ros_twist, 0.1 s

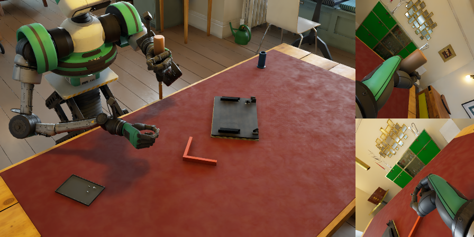R 566 -6 909, 52 85 -8, 86 -52 2, 0, tips 18 38 106, 19 51 108, 7 44 70, -10 41 62, -21 40 57. L 592 -53 1209, 46 -89 1, -89 -46 -1, 0, tips 14 -49 121, 23 -43 123, 5 -46 123, -9 -34 65, -21 -36 65. Base. Camera 1409 -653 1720, -62 54 -58, 66 75 0

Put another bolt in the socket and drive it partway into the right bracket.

right_twist: {linear: {x: 0.012, y: 0.040, z: 0.006}, angular: {x: 0.41, y: 0.00, z: -0.22}}
right_gripper: {position: 0.000}
right_thumb: {thumb_x: 0.000, thumb_y: 0.000, thumb_z: 0.000}
right_index: {index_x: 0.000, index_y: 0.000, index_z: 0.000}
right_middle: {middle_x: 0.000, middle_y: 0.000, middle_z: 0.000}
right_ring: {ring_x: 0.000, ring_y: 0.000, ring_z: 0.000}
right_little: {little_x: 0.000, little_y: 0.000, little_z: 0.000}
left_twist: {linear: {x: 0.000, y: 0.000, z: 0.000}, angular: {x: 0.00, y: 0.00, z: 0.00}}
left_gripper: {position: 0.000}
left_thumb: {thumb_x: 0.000, thumb_y: 0.000, thumb_z: 0.000}
left_index: {index_x: 0.000, index_y: 0.000, index_z: 0.000}
left_middle: {middle_x: 0.000, middle_y: 0.000, middle_z: 0.000}
left_ring: {ring_x: 0.000, ring_y: 0.000, ring_z: 0.000}
left_little: {little_x: 0.000, little_y: 0.000, little_z: 0.000}
cmd_vel: {linear: {x: 0.000, y: 0.000}, angular: {z: 0.00}}
